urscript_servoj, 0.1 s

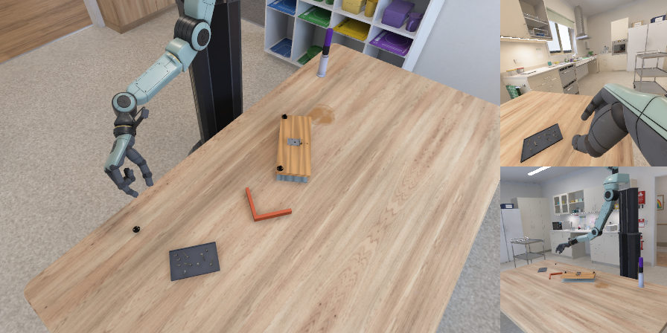R joints 66 24 56 60 -43 -22, 520 -533 171, 68 22 -69, 44 -89 15, 21, tips 19 28 149, 20 84 150, 8 52 89, -13 49 80. Torso joints 798. Base. Camera 1158 -508 945, -55 30 -78, 48 88 0
servoj([1.1483, 0.4190, 0.9701, 1.0466, -0.7462, -0.3883])
rq_move(209)
set_thumb([0.019, 0.028, 0.149])
set_index([0.020, 0.084, 0.150])
set_middle([0.008, 0.052, 0.089])
set_ring([-0.013, 0.049, 0.080])
set_torso([0.798])
set_base([0.000, 0.000, 0.0000])

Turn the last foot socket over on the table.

servoj([1.1760, 0.4467, 0.9451, 0.9891, -0.6823, -0.2245])
rq_move(210)
set_base([0.000, 0.000, -0.0001])
